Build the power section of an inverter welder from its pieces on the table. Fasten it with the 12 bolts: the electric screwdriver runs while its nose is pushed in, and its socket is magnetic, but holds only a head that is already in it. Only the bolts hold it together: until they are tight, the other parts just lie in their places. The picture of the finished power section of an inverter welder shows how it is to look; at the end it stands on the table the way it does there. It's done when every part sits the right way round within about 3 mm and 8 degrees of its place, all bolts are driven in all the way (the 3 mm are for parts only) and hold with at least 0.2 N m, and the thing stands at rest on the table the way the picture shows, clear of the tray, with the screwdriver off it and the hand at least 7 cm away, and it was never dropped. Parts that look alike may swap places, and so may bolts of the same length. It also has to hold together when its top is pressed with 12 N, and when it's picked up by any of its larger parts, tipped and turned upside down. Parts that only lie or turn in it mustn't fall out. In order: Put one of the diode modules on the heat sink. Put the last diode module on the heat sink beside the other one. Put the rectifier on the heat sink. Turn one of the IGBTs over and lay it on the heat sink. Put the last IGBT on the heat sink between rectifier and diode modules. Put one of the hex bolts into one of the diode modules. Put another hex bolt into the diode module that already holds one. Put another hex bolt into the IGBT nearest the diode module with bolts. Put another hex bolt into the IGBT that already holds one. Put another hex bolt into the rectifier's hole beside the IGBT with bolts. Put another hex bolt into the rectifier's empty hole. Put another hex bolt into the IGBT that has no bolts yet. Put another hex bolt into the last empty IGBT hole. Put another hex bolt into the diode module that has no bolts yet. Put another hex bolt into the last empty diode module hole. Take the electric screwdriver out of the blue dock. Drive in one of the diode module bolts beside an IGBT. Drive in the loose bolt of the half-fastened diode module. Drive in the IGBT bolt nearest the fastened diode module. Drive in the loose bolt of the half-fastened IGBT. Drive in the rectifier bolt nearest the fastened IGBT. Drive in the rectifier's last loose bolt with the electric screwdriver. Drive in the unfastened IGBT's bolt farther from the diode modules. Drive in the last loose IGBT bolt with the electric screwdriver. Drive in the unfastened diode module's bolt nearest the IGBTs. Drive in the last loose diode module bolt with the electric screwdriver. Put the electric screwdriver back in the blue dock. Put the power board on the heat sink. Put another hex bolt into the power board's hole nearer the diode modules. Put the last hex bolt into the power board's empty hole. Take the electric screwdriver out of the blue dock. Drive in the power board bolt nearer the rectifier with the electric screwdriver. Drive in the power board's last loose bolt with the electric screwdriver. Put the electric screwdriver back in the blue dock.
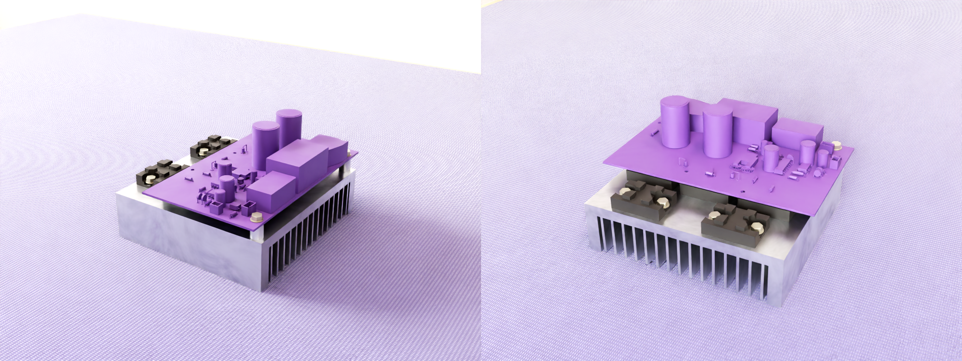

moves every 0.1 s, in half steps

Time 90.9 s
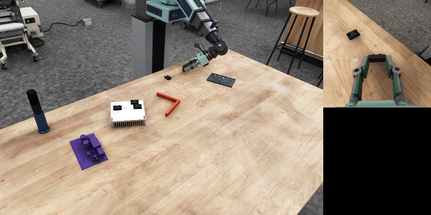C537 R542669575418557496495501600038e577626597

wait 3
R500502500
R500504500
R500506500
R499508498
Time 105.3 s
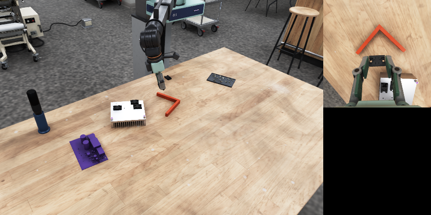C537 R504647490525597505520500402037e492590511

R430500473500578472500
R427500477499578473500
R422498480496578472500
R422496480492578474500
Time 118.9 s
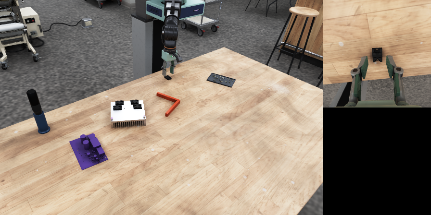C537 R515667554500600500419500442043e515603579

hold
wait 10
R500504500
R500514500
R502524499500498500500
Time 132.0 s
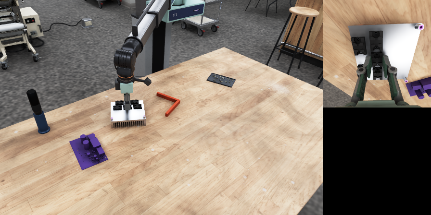C537 R467662467499600500518500402024e473602491

hold
R499502498
hold
hold
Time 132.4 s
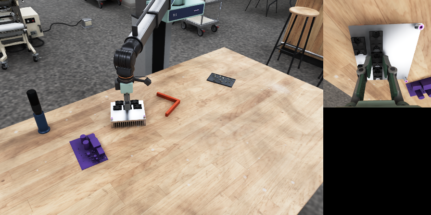C537 R467662467499600500518500402024e473602491

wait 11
R500500500
R499496498
R500494500
R500490500
hold
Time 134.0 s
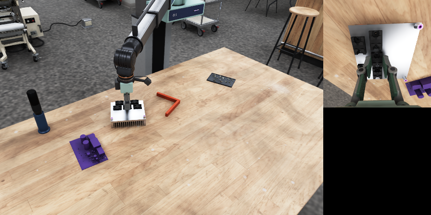C537 R467661467499600500518500402024e473601491

hold
hold
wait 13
R500502500497500499500
R498506501
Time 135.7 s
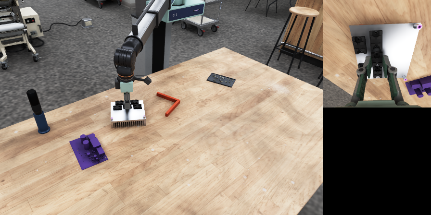C537 R467660467499600500518500402024e473600491

R498508501
R500510500
R500512500
R500512500
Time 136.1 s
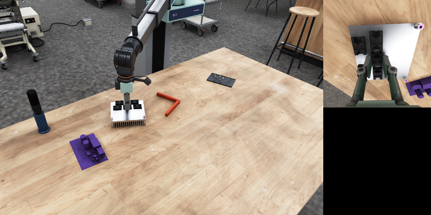C537 R467662467499600499518499402024e473602491

hold
hold
R500502500500500500500
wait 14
R500504500
R500506500
hold
hold
R499508498
R500508500
hold
hold
R501506502
R502508499
R501508497
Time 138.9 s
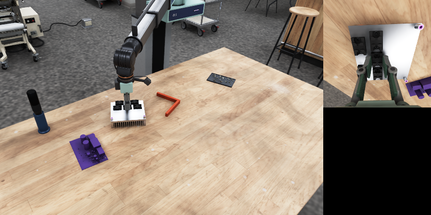C537 R467662467500600499518499402024e473602491

hold
R499506498
hold
R497508499
hold
hold
R497506502
R499508503
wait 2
R500506504
R502508503
hold
R504508502
R503506501
R504508500
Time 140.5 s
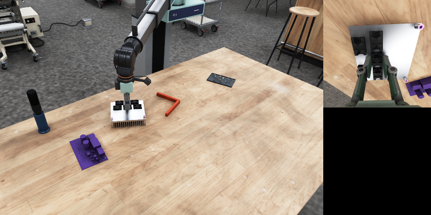C537 R467662467500600499518499402024e473602492

hold
R503506498
R502508496
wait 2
R500506496
R498508497
hold
R498508497
R496508498
R496508500
hold
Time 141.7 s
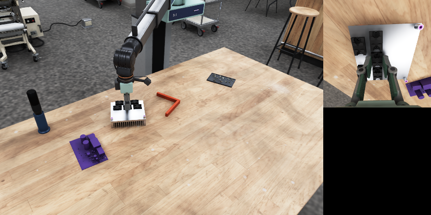C537 R467662467500600499518499402024e473602491

hold
R497506502
R496508505
R498508505
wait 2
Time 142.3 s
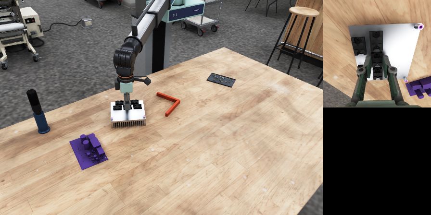C537 R467662467500600498518498402024e472602492

R500506504
R502508503
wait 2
R504506502
R503508501
R502508499
hold
R500506500
R501508502
hold
R502508499
R502506499500502500500
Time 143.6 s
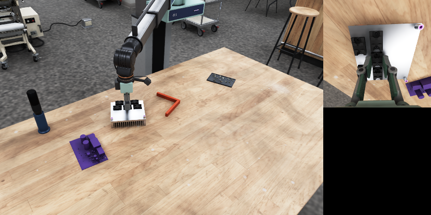C537 R467662467500600499518499402024e473602491

R501508502500504500500
hold
R502508499500498500500
R503508501500494500500
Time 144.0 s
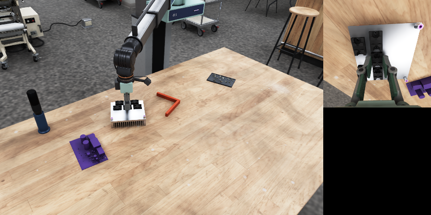C537 R467662467500600499517499401024e473602492

hold
R501506502500500500500
R500508500500504500500
hold
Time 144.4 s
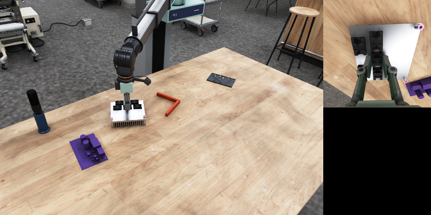C537 R468662467500600499518499402024e473602491

R503508501500500500500
R500508500500496500500
R500506500500494500500
R500508500500498500500
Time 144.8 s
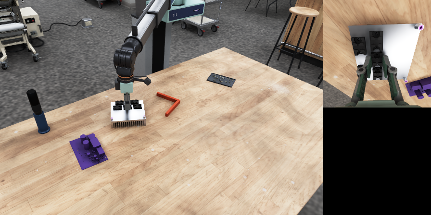C537 R468662467500600499518499402024e473602491

R500508500500504500500
R500508500500506500500
R498508501500504500500
R498506501500496500500
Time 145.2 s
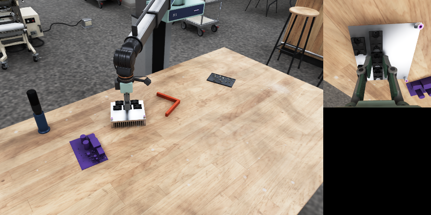C537 R467662467500600499517499401024e473602491

R500508500500494500500
R501508502500496500500
R499508503500502500500
R498508501500506500500
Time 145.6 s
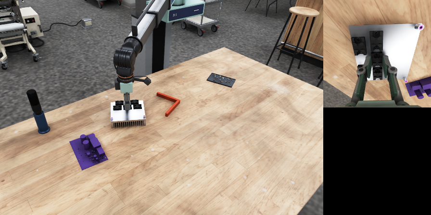C537 R467662467500600499518499402024e473602492

R499508503500504500500
R499506503501498502500
R501508502501494502500
R502508499
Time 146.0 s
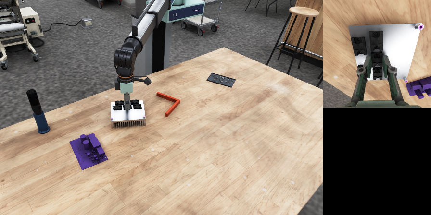C537 R467662467500600499518499402024e473602492

R500508500500502500500
R497506499500506500500
R497508499
R497508499500500500500
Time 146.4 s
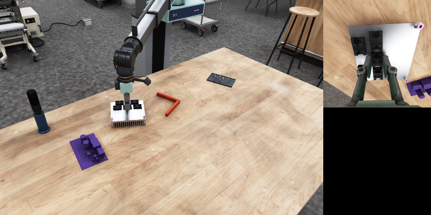C537 R467662467500600499517499401024e473602491

R498508501500494500500
R497508499
R496508500500498500500
R497508502500504500500
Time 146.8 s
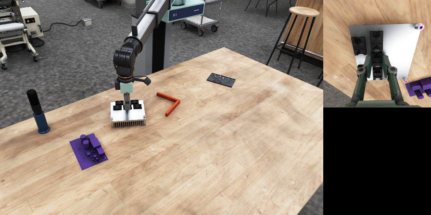C537 R467662467500600499519499402024e472602491

R498506504500506500500
R498508504500502500500
R498508504501496502500
R499508503501494502500
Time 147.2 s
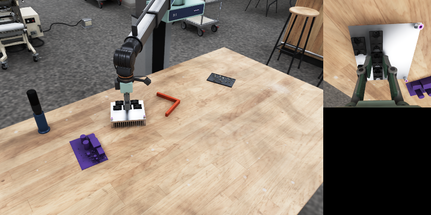C537 R467662467500600499518499402024e472602492

R500508504501498502500
R500506504501504502500
hold
R501508502
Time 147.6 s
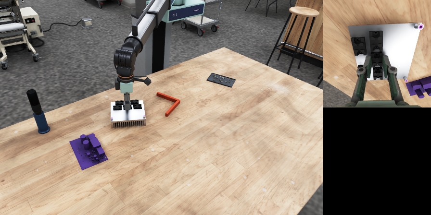C537 R467662467499600499517499402024e473602492

R501508502502496499500
R503508501502494499500
R503508501500496500500
R500506500500502500500
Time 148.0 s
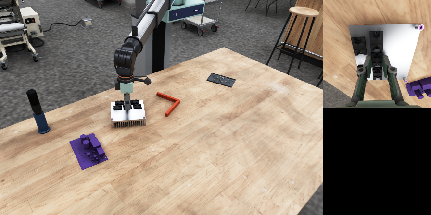C537 R467662467500600499519499402024e473602491

R502508499500506500500
R501508497
R501508497500498500500
R499506498500494500500
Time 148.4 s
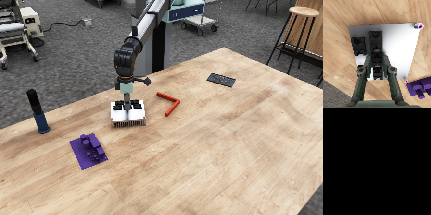C537 R467662467500600499517499401024e473602491

R498508497
R498508497500500500500
R496508498500506500500
hold
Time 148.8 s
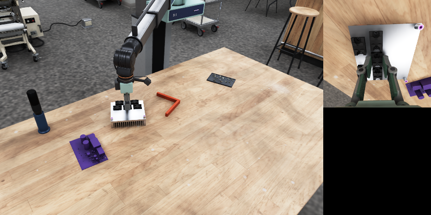C537 R467662467500600499517499402024e473602491

R495508498498500501500
R494508501498494501500
hold
R494506501500498500500
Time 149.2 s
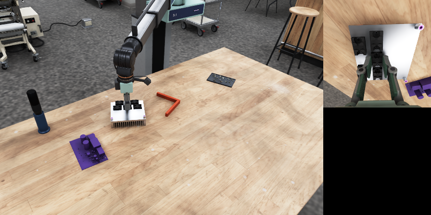C537 R467662467500600499519499402024e472602491

R494508501501504502500
R493508504501506502500
R495508503501502502500
R496508505500496500500
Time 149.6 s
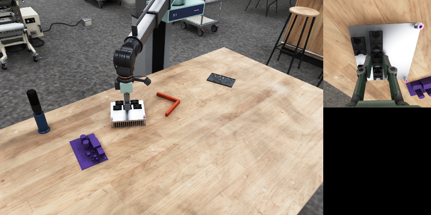C537 R467662467500600499517499401024e472602492

hold
hold
R496506505501502502500
R497508502501504502500
hold
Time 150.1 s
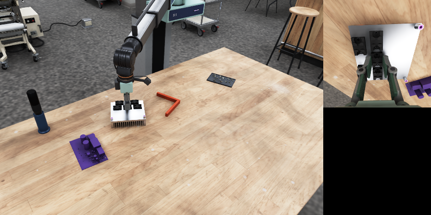C537 R467662467500600498518498402024e472602492

R496508505501504502500
R495506503501502502500
R495508503501496502500
R497508502501494502500
